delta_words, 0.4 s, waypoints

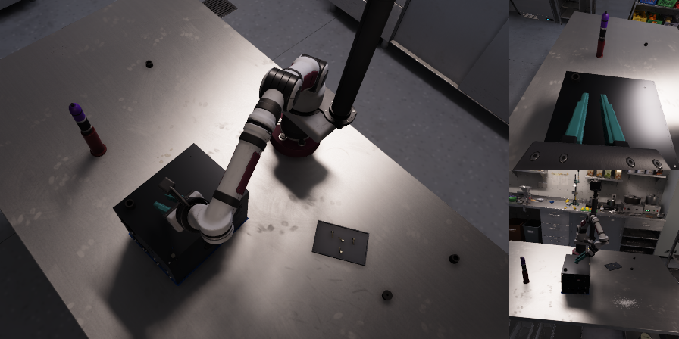R -170 845 377, -53 70 48, 67 0 74, 22. Camera 1078, 4 88 48, 100 -4 0

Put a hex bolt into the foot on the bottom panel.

R right 162 down 17 away 12 tipnear 12 cw 12 tipright 5
